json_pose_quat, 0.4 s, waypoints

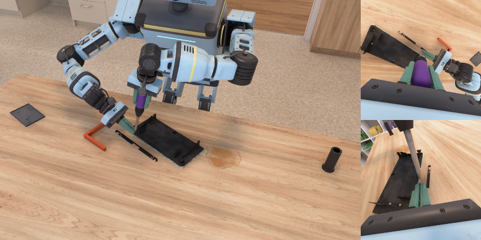R 489 -82 76, 14 83 -54, 99 -17 -1, 2. L 505 -25 244, -5 -25 -97, 1 -97 25, 34. Base. Camera 1341 382 942, -73 -22 -65, -30 95 1
{"right": {"position": [0.489, -0.082, 0.076], "rotation": [0.311, -0.672, -0.564, -0.366], "gripper": 0.002}, "left": {"position": [0.505, -0.025, 0.244], "rotation": [0.124, 0.992, 0.000, -0.024], "gripper": 0.034}, "base": [0.000, 0.000, 0.000]}

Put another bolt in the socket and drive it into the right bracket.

{"right": {"gripper": 0.000}, "left": {"position": [0.499, -0.029, 0.242], "gripper": 0.025}}
